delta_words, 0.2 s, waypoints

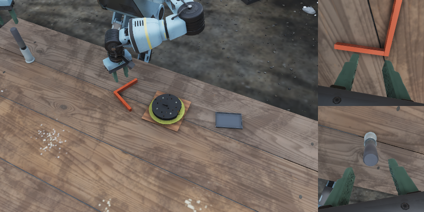R -703 819 1067, 0 100 0, -100 0 -4, 56. L -193 958 843, 1 100 0, -83 1 -56, 40. Base. Camera 1068, -2 82 58, 100 3 0

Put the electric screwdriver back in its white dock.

R left 1 up 2 near 1 tipaway 0 L left 1 up 2 near 1 tipaway 0 B500500500
